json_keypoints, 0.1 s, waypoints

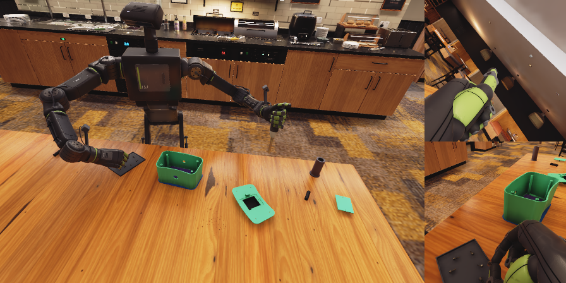R 437 -139 74, -58 6 -81, 7 100 3, 0, tips 17 39 106, 19 52 108, 6 43 71, -10 41 63, -21 40 57. L 534 478 336, 74 -63 24, -60 -78 -19, 0, tips 54 -100 78, 22 -45 79, 5 -40 77, -11 -37 75, -29 -48 79. Base. Camera 1233 146 748, -80 13 -59, 12 99 5
{"right": {"points": [505.8, -146.0, 171.3, 435.9, -148.7, 73.3, 437.2, -128.7, 73.8], "thumb": [17.3, 38.8, 106.2], "index": [19.0, 51.6, 108.4], "middle": [6.3, 43.2, 70.6], "ring": [-10.1, 40.9, 62.7], "little": [-21.4, 39.7, 56.7]}, "left": {"points": [445.5, 553.2, 307.1, 528.4, 470.1, 334.2, 540.4, 485.7, 338.0], "thumb": [54.3, -99.8, 77.9], "index": [21.7, -45.5, 79.5], "middle": [5.1, -39.6, 76.9], "ring": [-11.0, -36.8, 75.0], "little": [-28.7, -47.9, 78.9]}, "base": [0.0, 0.0, 0.000]}

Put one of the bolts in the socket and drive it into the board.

{"right": {"points": [531.8, -164.5, 172.7, 451.9, -150.0, 83.8, 456.8, -130.6, 84.8], "thumb": [17.4, 39.3, 105.6], "index": [19.1, 49.8, 107.0], "middle": [6.2, 43.3, 70.6], "ring": [-10.2, 40.6, 62.6], "little": [-20.6, 39.4, 58.0]}, "left": {"points": [452.0, 493.9, 309.6, 516.7, 397.4, 341.4, 531.0, 410.6, 345.8], "thumb": [55.1, -99.8, 77.8], "index": [21.8, -46.8, 77.4], "middle": [5.1, -39.7, 71.9], "ring": [-11.0, -37.2, 71.4], "little": [-28.7, -47.6, 77.5]}, "base": [-0.1, -0.1, 0.000]}
